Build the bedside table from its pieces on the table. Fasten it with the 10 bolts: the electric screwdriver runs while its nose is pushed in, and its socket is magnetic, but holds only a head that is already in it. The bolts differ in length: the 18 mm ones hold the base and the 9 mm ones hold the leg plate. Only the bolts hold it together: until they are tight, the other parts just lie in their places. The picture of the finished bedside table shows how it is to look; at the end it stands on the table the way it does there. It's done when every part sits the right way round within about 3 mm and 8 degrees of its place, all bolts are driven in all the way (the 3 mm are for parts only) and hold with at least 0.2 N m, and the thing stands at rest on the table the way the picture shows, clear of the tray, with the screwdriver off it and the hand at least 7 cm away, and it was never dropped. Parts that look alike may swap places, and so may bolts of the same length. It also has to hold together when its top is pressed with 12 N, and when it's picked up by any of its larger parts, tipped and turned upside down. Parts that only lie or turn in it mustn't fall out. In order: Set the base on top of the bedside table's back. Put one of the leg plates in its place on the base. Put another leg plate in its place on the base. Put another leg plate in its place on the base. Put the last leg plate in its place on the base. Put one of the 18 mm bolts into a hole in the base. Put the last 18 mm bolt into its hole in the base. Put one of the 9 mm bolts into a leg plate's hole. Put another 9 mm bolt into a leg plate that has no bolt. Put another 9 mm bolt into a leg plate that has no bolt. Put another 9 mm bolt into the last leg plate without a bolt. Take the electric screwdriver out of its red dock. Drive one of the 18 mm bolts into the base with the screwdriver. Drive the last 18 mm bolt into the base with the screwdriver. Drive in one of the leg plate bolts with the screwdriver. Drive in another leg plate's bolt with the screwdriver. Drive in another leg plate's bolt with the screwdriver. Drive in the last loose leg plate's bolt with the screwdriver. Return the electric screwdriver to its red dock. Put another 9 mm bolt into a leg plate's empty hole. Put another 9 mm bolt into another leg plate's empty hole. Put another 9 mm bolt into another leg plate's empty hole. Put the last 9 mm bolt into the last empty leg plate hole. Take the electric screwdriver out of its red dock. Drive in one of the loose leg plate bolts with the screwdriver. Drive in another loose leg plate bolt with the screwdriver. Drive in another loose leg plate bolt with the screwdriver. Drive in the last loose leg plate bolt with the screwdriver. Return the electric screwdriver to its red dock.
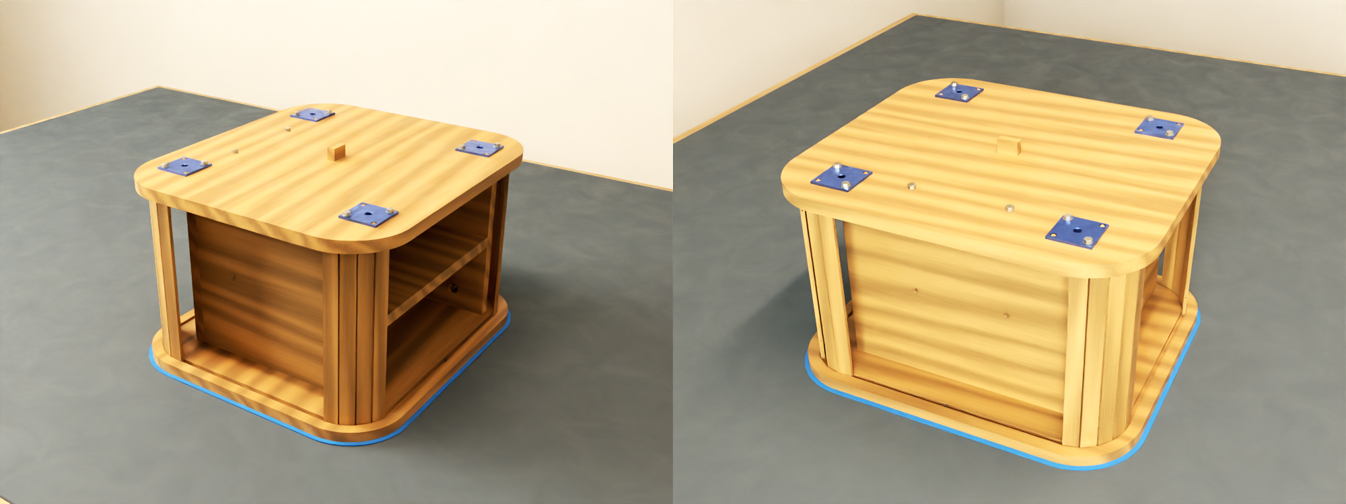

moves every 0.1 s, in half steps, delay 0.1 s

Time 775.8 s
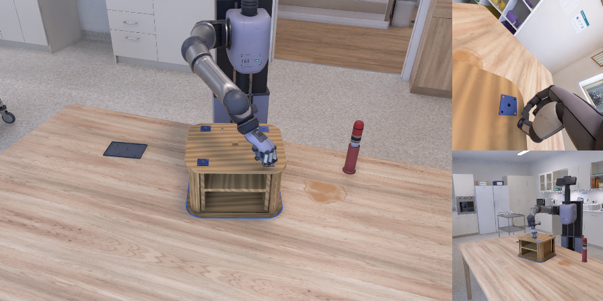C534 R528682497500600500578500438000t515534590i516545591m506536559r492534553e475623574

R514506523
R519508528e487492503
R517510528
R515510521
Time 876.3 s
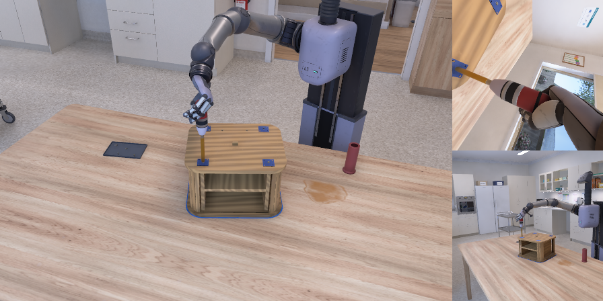C534 R475643497442563449567501426000t515543600i517547606m504536600r489540602e509608605

R502508501
R502510501
R502512501
R502514501
R502514501
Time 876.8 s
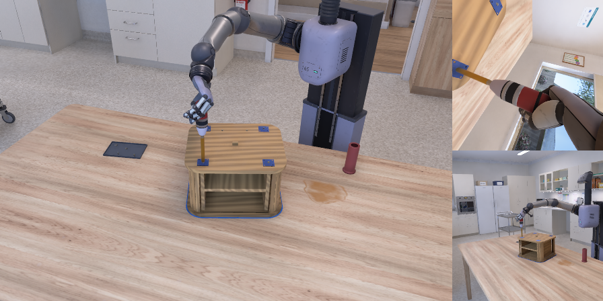C534 R475643497442563449567501425000t515543600i517547606m504536600r489540602e509608605

hold
hold
hold
hold
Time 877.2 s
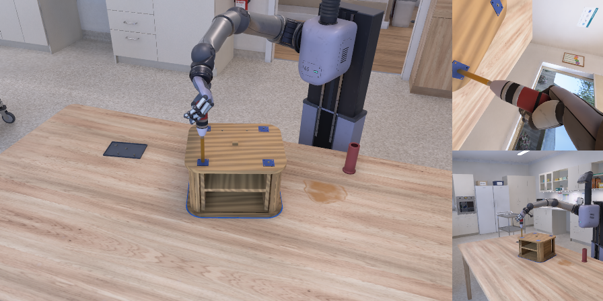C534 R475644497442563449567501426000t515543600i517547606m504536600r489540602e509608605

hold
R502506499
R501502496
R501498496
